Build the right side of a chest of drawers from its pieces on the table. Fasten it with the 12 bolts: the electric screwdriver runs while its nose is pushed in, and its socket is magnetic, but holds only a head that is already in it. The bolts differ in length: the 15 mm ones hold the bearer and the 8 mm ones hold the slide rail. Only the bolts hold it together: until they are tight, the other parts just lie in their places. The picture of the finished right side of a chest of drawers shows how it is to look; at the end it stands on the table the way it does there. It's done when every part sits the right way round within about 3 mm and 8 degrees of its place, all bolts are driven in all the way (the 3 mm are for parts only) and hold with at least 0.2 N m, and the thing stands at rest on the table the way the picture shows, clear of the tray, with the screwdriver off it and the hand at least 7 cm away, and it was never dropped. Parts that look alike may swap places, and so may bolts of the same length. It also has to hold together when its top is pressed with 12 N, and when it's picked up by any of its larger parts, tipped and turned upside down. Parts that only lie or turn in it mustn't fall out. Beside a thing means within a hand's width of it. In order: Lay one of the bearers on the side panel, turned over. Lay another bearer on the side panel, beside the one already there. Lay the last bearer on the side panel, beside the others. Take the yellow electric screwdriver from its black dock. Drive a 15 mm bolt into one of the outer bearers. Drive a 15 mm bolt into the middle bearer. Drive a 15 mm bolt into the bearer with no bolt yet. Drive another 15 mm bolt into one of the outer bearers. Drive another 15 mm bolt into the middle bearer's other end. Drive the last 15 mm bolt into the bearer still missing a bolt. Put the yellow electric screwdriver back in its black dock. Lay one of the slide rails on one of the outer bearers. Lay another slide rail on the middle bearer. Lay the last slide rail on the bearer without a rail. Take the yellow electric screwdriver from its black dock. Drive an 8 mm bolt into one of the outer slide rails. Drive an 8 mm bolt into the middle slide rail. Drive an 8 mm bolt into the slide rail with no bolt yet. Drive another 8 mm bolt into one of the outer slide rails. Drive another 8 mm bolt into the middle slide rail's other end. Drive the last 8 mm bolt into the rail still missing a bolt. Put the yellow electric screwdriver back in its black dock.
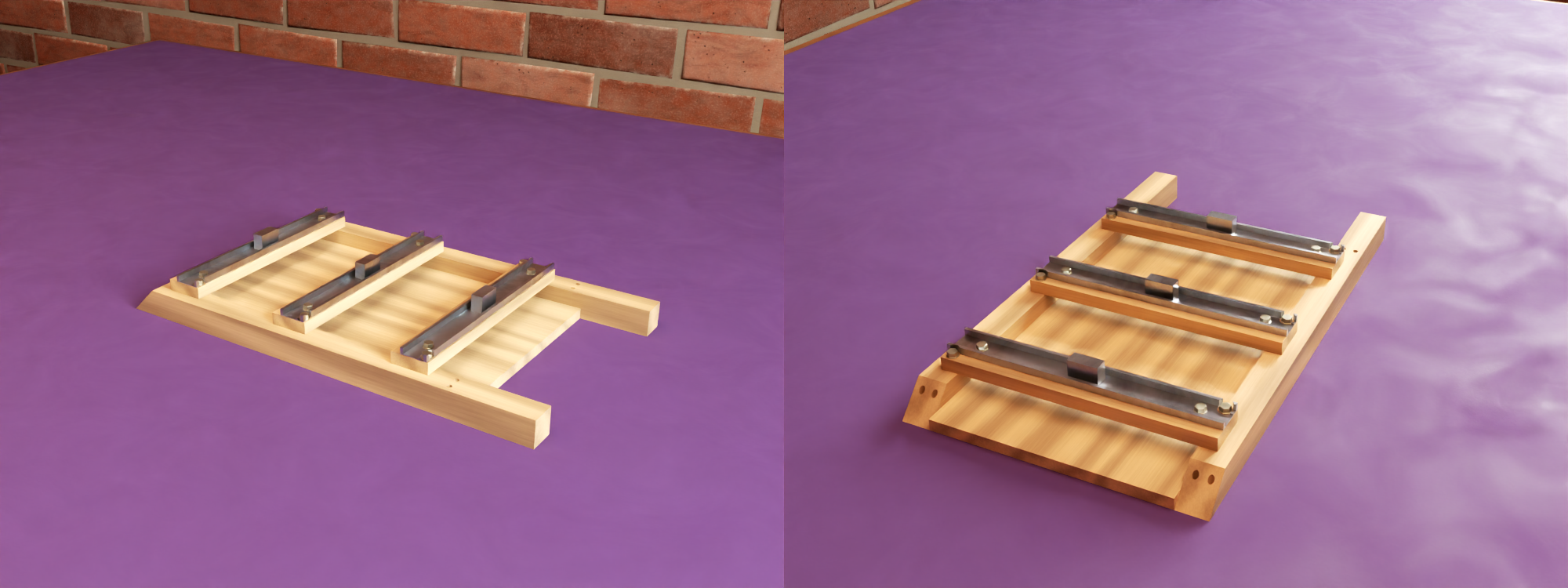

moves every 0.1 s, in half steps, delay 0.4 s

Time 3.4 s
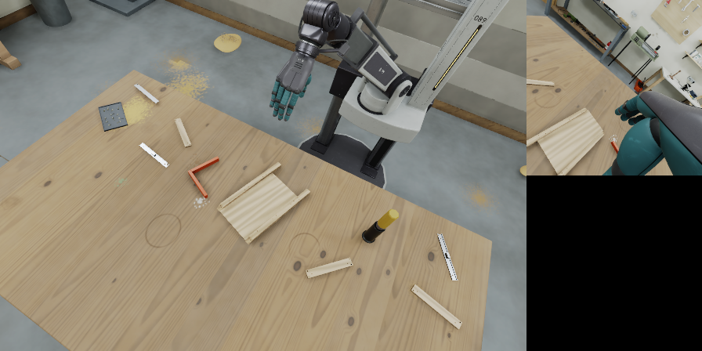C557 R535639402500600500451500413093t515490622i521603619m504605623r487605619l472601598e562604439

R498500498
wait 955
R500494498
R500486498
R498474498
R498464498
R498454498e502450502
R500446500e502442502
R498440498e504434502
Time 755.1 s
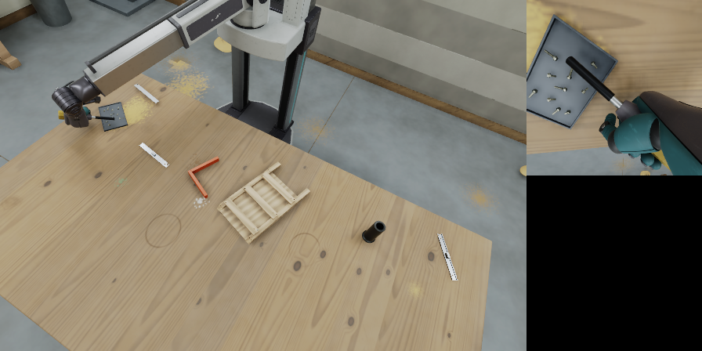C557 R332725466460538583495590457000t536565602i519531574m505528574r492526568l480527568e368675450

hold
hold
hold
hold
Ri501499496
Rt498502500
Rl503501485
Ri500499495
hold
hold
hold
Rl502500485
hold
hold
hold
Rr500501489
hold
hold
hold
hold
Rt498503498
hold
hold
Ri501499496
Rl503501485
hold
hold
Rt498502499
hold
hold
hold
hold
hold
Ri502499495
hold
hold
hold
hold
hold
hold
Ri501499495l502500485
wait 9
Ri500500495
Rl503501485
hold
Rt499502499
hold
hold
Ri501499496
hold
hold
hold
hold
hold
hold
hold
Ri502499496
hold
hold
Rl502500485
Rr500502488
hold
Ri501499495
hold
hold
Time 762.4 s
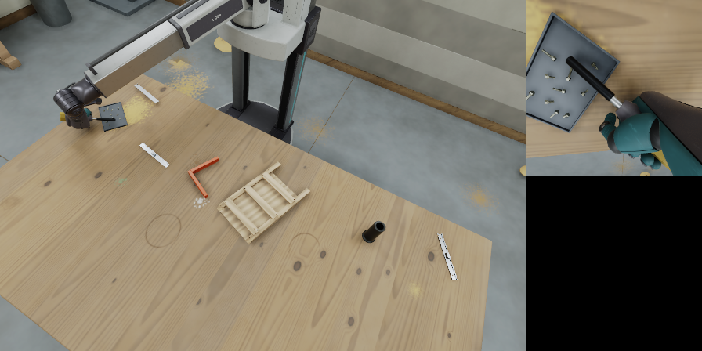C557 R332726466460538583495590456000t536565602i519532573m505528574r492526568l480527568e368675451

Rt498502500i500499495
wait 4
Rl503501485
hold
Rt498502498
hold
hold
Rt498502499
hold
Rr499501488
hold
hold
hold
Ri501498496
hold
Rr500502488l502500485
hold
R502500502498500498500
R502500506i502499495
R501500510
R501500510
R501502510r501502489
R503502510l503501485
R502502508i501500495
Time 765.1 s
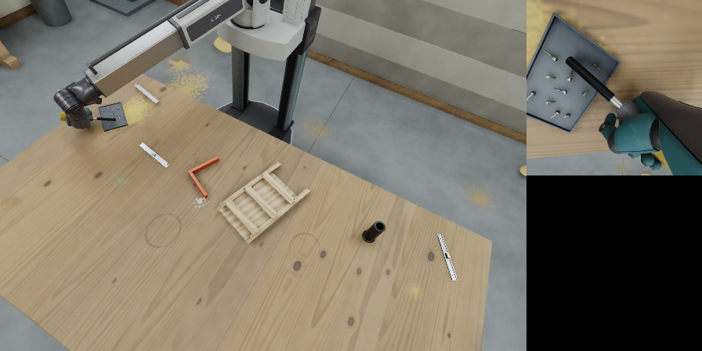C557 R332726467460539583496590456000t536565601i519531574m505528574r491526568l480527568e368675452

R500502506
R500504504
R502504504
R502502500t498503499r500501488
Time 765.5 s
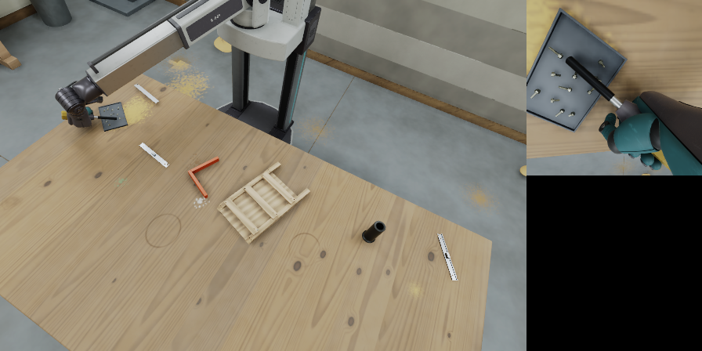C557 R332727469460539583496590456000t536565601i519531574m505528574r492526568l480527568e369676454

R500502498
R500502498r499501488
R500504500
R500504500
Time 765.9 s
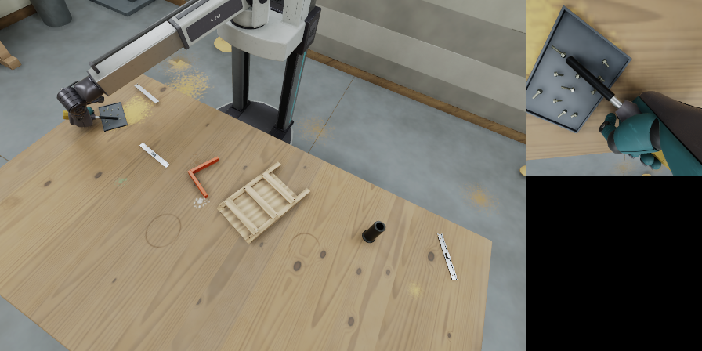C557 R333728470460539583496590456000t536565601i519532574m505528574r492526568l480527568e369676455

R500498500
hold
Rt498502499
Ri500499495
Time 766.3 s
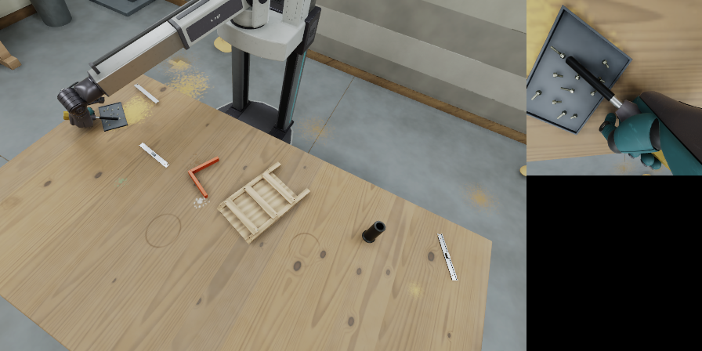C557 R333728470460539583496590456000t536566602i519532573m505528574r491526568l480527568e369677454

hold
hold
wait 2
Rr500502489
Ri501499496
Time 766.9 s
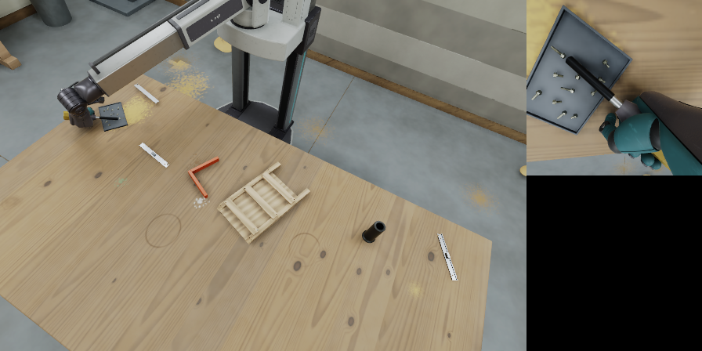C557 R333728470460539583496590456000t536565602i519532573m505528574r491526568l480527568e369677454

hold
hold
hold
hold
Rl502500485
hold
hold
Ri502498496r501501489
hold
hold
Ri501499495
hold
Rr500501489l503501485
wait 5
Rr499501489
hold
hold
hold
Rl502500485
hold
Rt499502499
hold
Ri500500495r500502489
hold
hold
hold
R500498500
R502498502i501499495r501502489l503501485
R506498502
R506498502
R506498502
R506500502t498502499
R506500502r500501488
R506500502
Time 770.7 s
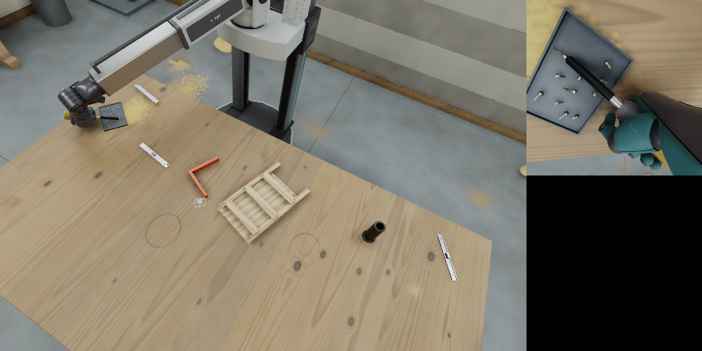C557 R333728470460539583496590456000t536565602i519532573m505528574r492526568l480527568e370677455

hold
R504500500
Rr499501489
R504498500
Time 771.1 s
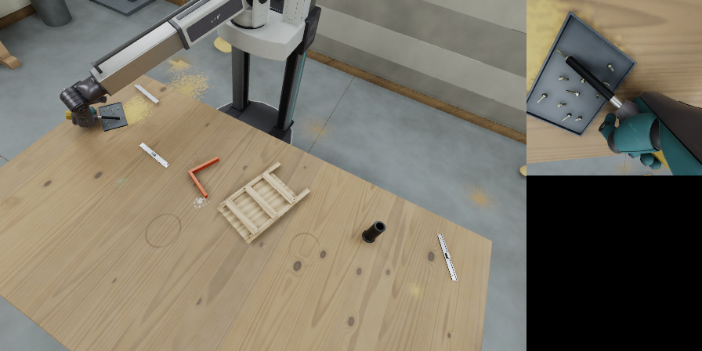C557 R335728471460539583496590456000t536565602i519532573m505528574r492526568l480527568e371677455

hold
R504500502
R504500502
R500498500i501499496
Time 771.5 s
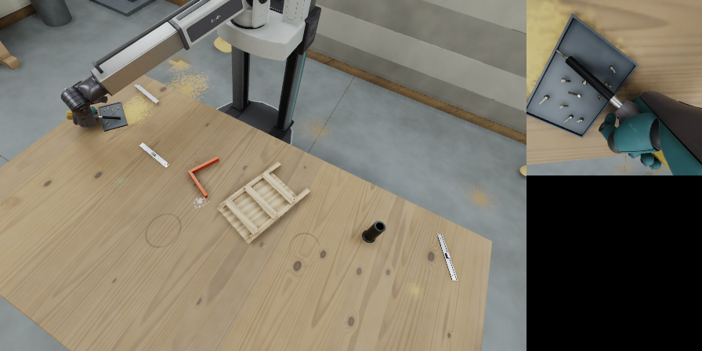C557 R335728471460539583496590456000t536565602i519532573m505528574r491526568l480527568e371677455

hold
Rr500502489l502500485
Rt498502498
hold
hold
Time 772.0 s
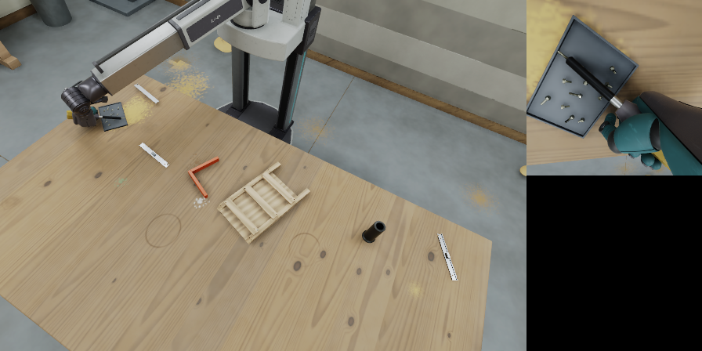C557 R335728471461539583496590456000t536565602i519532573m505528574r491526568l480527568e371677456

hold
R500500500t498502500r501502489
hold
Rl503501484
R502500500
hold
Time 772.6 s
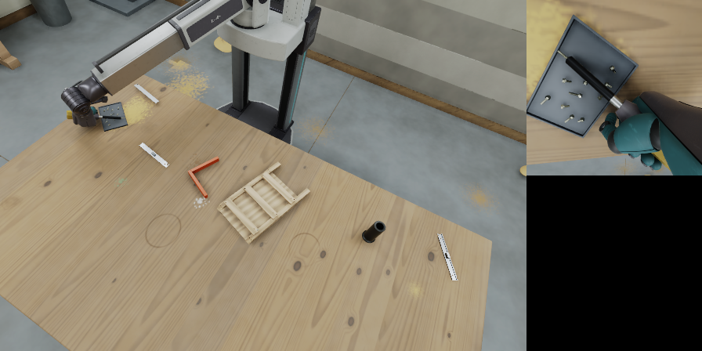C557 R335728471461539583496590456000t536566601i519532574m505528574r492526568l480527568e371677456

Ri502499495
R504498500
Rr500501488
R502496500
hold
Ri501499495
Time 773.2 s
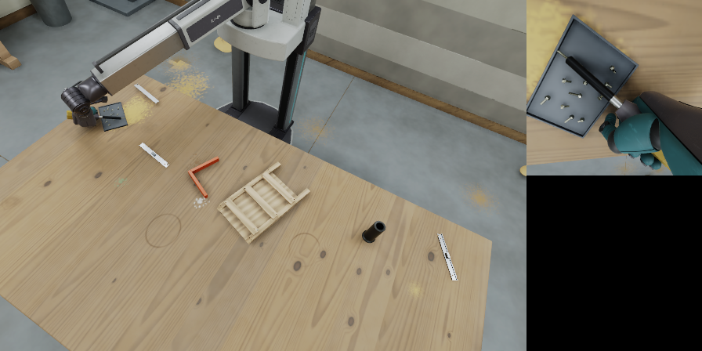C557 R335728471461539583496590456000t536565602i519531574m505528574r492526568l480527568e371677456

R502496500r499501489
hold
hold
R500496500
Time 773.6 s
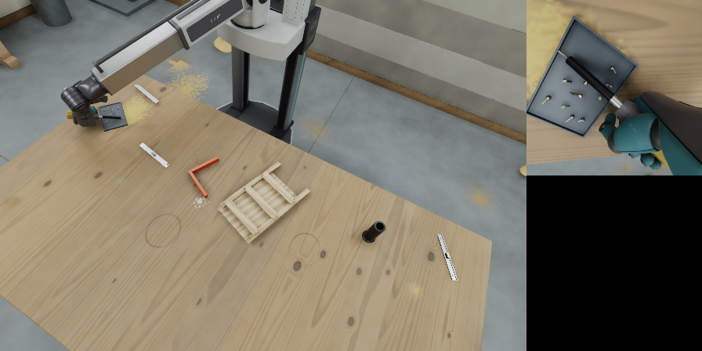C557 R336728471461539583496590456000t536565602i519531574m505528574r492526568l480527568e372676456

hold
hold
Rr500502489
hold
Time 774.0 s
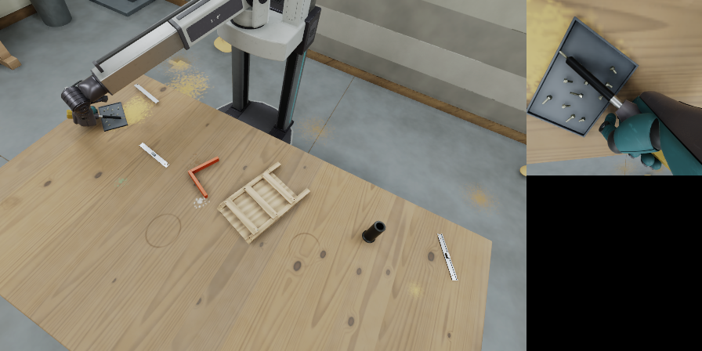C557 R336727471461539583496590456000t536565602i519531574m505528574r491526568l480527568e372676456

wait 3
Ri500499495
Rt499502499
R500492498
R496474496
R492456494r501501489
R490444497l502500485
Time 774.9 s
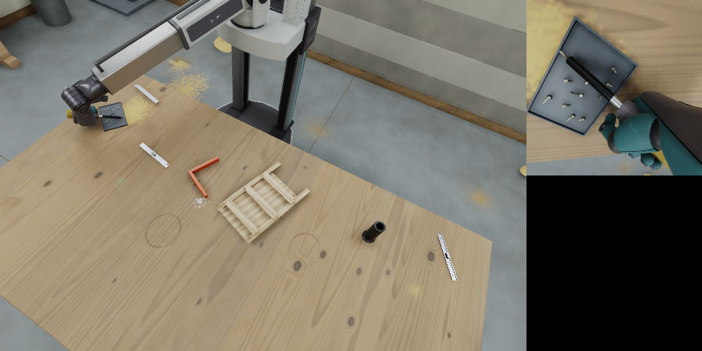C557 R336727471460539583496590456000t536565602i519532574m505528574r491526568l480527568e372676456

R494440498i501499495
R498436498
R500446500
R500468500
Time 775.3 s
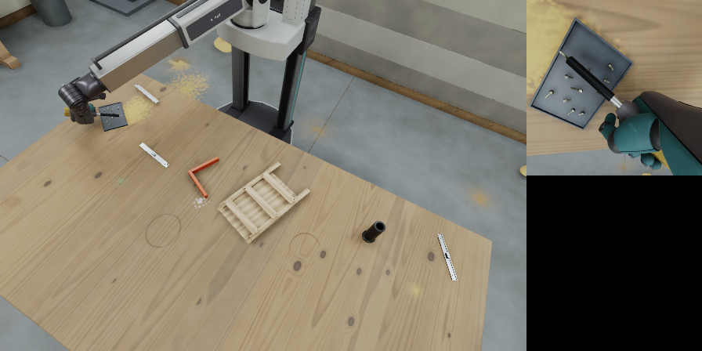C557 R335721470460539583496590456000t536565602i519532573m505528574r492526568l480527568e371669455

Rr500501489l503501485
hold
hold
hold
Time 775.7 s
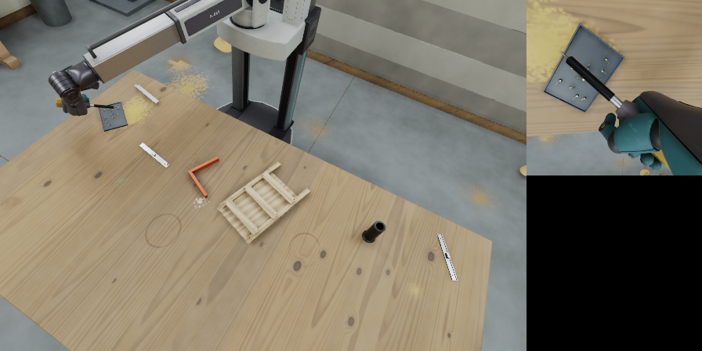C557 R334709470460539583496589456000t536565602i519532573m505528574r492526568l480527568e371660455

Rt498502499
Rr499501489
hold
hold
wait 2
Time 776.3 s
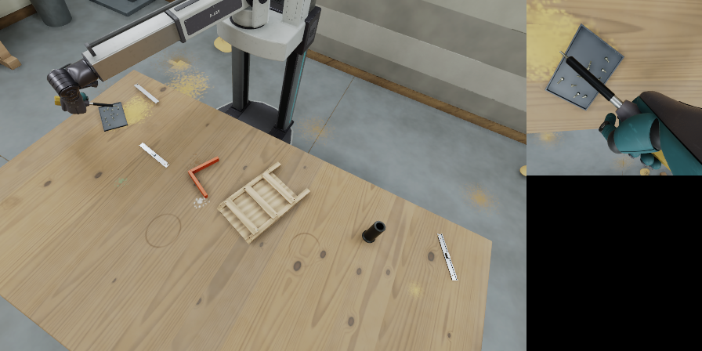C557 R334709470460539583496590456000t536565602i519532573m505528574r491526568l480527568e371660455

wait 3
Ri502499495r500502489
hold
hold
Rt498503499
hold
hold
Ri501499495l502500485
hold
hold
Rr500501488
hold
hold
Rt498502498
Ri500498495
hold
hold
Ri501499495r501502489l503501484
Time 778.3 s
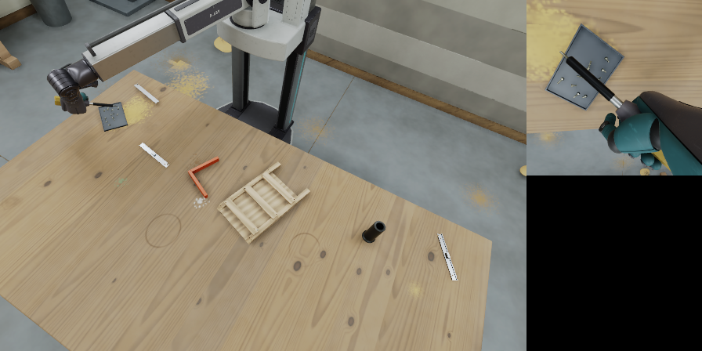C557 R334709470460539583496590456000t536566601i519531574m505528574r492526568l480527568e371660455

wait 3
Rt498502500
hold
Rr500501489
hold
hold
Rr499502489
hold
hold
Ri501500495
hold
Rt498503498
hold
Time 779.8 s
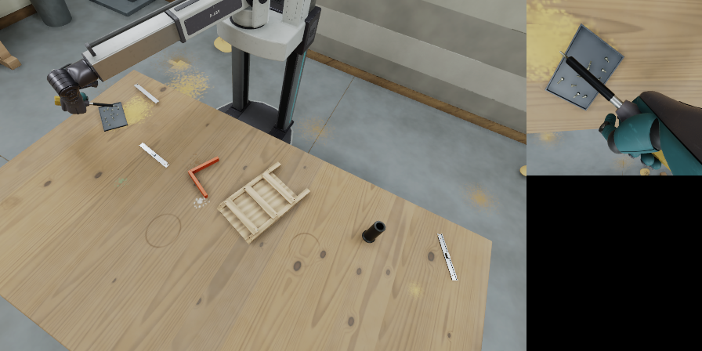C557 R334709470460539583496590456000t536565602i519531574m505528574r491526568l480527568e371660455

hold
hold
Rt499502499
Rr500501489
hold
Rl502500485
hold
Ri501499495
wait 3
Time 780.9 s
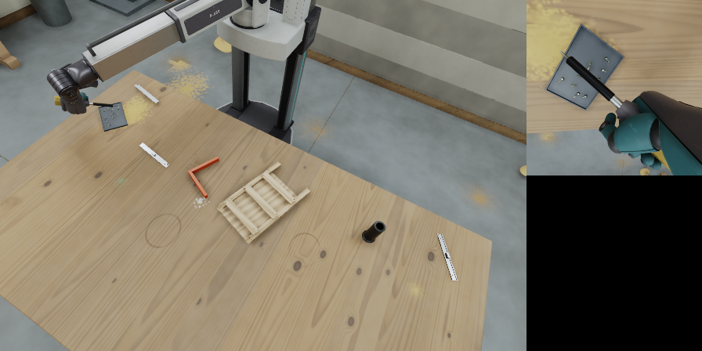C557 R334709470460539583496590456000t536566601i519532573m505528574r491526568l480527568e371660455

hold
Rr501501488
Rl503501484
hold
hold
Ri501498496
Rt498501500
Rr500501489
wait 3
Rt498502499
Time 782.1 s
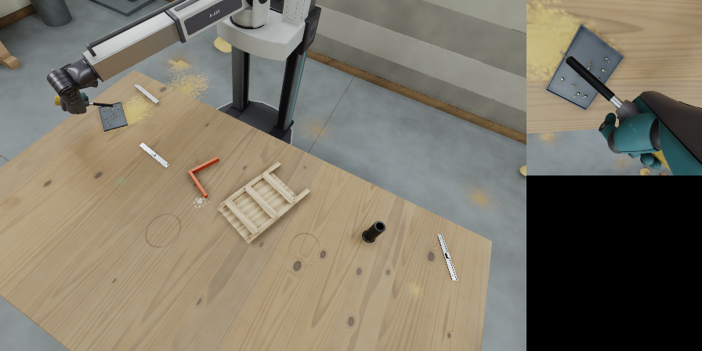C557 R334709470460539583496590456000t536565602i519531574m505528574r492526568l480527568e371660455

Rr499501489
Ri501499495
hold
hold
hold
Rt498503499r500502489
hold
Ri501500495
hold
Rl502500485
hold
Rt498502498
hold
Ri501499495
hold
Rl503501485
hold
hold
Rt498501500
hold
hold
Rr500501489
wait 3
Ri501498495
Rt499502500
hold
hold
Ri501499495
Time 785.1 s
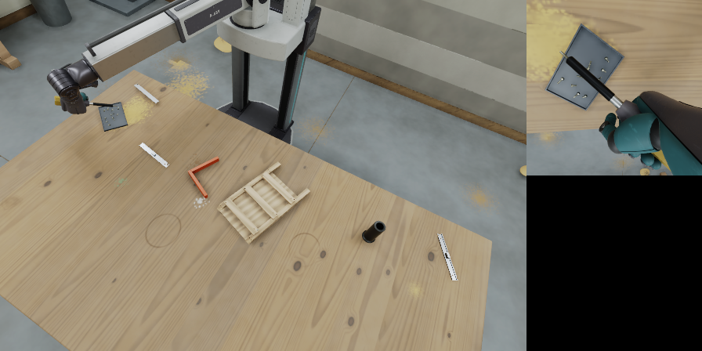C557 R334709470460539583496590456000t536565602i519531574m505528574r492526568l480527568e371660455

hold
hold
Rt498503498
hold
Rr501502488
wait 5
Rr500501489
hold
hold
Rr499501488
hold
hold
Ri501500495l502500485
Rt498503498
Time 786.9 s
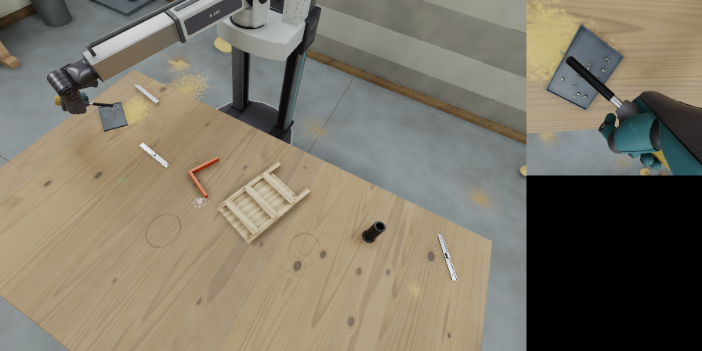C557 R334709470460539583496590456000t536565602i519532574m505528574r491526568l480527568e371660455

hold
hold
hold
Ri501499495r500502489
Rt498502499
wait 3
Rl503501484
hold
hold
Rt498501499
hold
Rt498501500
hold
hold
Rr501501488
hold
hold
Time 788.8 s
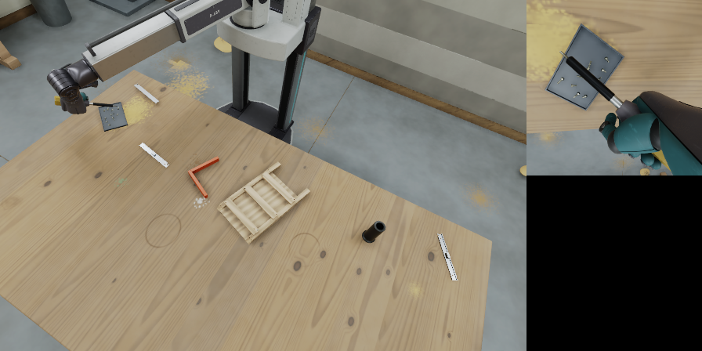C557 R334709470460539583496590456000t536565602i519532573m505528574r492526568l480527568e371660455

Ri501498495
Rt498502499
Rr500502489
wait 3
Rr499501489
hold
R512496493498498500500i501499495
R537494480492494502500
R560492464488488503500
R575488455486484505500l502500485
R583486449484482507500
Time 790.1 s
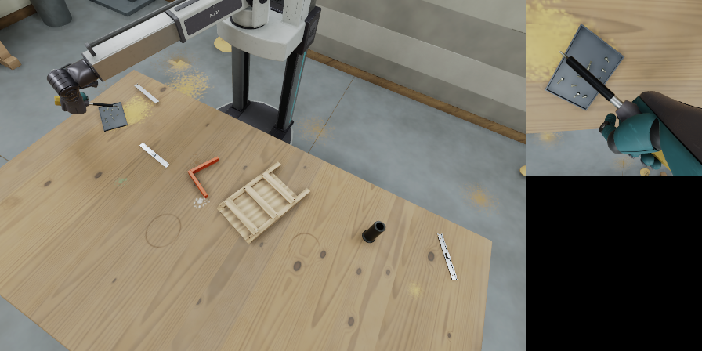C557 R334709470460539583496590456000t536565602i519531574m505528574r491526568l480527568e372660455

R589490445482482507500
R593490442482482507500t499503499
R593486442482482507500r500502489
R595484440482480505500
